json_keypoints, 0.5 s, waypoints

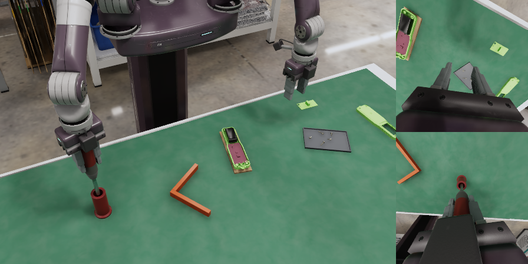R 488 -419 972, 0 1 -100, 25 -97 -1, 32. L 423 249 916, 0 0 -100, -17 99 0, 47. Base. Camera 1166 -463 1682, -64 32 -69, 44 90 1
{"right": {"points": [488.2, -420.0, 1092.1, 481.4, -393.9, 972.3, 494.6, -444.4, 971.9]}, "left": {"points": [422.7, 249.2, 1036.1, 417.3, 282.4, 916.1, 428.7, 216.0, 916.1]}, "base": [0.0, 0.0, 0.000]}

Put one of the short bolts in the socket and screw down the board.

{"right": {"points": [487.6, -420.2, 1105.6, 481.8, -398.8, 985.8, 492.4, -439.7, 985.4]}, "left": {"points": [422.7, 249.2, 1036.0, 417.4, 282.3, 916.0, 428.8, 215.9, 916.1]}, "base": [0.0, -0.1, 0.000]}
